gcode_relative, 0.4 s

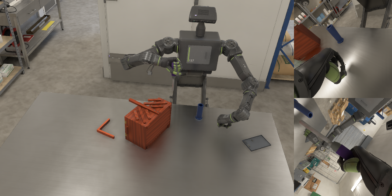R 470 -141 1170, 74 66 -13, -67 74 -8, 0, tips 35 63 103, 20 37 69, 5 36 68, -9 33 63, -22 37 55. L 501 161 791, -10 4 -99, 53 84 -2, 0, tips 18 -40 105, 19 -53 107, 7 -45 64, -10 -43 57, -22 -42 51. Base. Camera 1960 -254 2090, -80 -5 -60, -7 100 1

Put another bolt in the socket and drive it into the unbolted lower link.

T1 G91 G1 X-0.2 Y1.0 Z0.2
T1 M100 (index) 0.9 -0.9 0.1
T1 M100 (ring) -0.1 0.2 1.1
T2 G91 G1 X-24.2 Y48.2 Z-17.2 A0.7 B-0.8 C-6.5 S0.4
